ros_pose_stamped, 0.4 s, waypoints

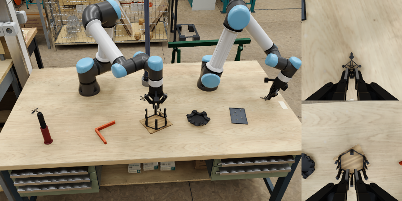R 468 19 166, -1 2 -100, -3 -100 -2, 11. L 262 788 37, -9 -28 -96, -95 32 0, 13. Camera 1720 -78 1168, -79 4 -61, 6 100 -1
right_pose: {position: {x: 0.4678, y: 0.0193, z: 0.1662}, orientation: {x: -1.000, y: 0.017, z: 0.004, w: 0.008}}
right_gripper: {position: 0.0110}
left_pose: {position: {x: 0.2616, y: 0.7881, z: 0.0369}, orientation: {x: 0.575, y: -0.805, z: 0.087, w: 0.121}}
left_gripper: {position: 0.0131}

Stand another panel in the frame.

right_pose: {position: {x: 0.4677, y: 0.0196, z: 0.1663}, orientation: {x: -1.000, y: 0.017, z: 0.003, w: 0.008}}
left_pose: {position: {x: 0.3181, y: 0.6592, z: 0.0726}, orientation: {x: 0.595, y: -0.773, z: 0.147, w: 0.166}}
left_gripper: {position: 0.0103}
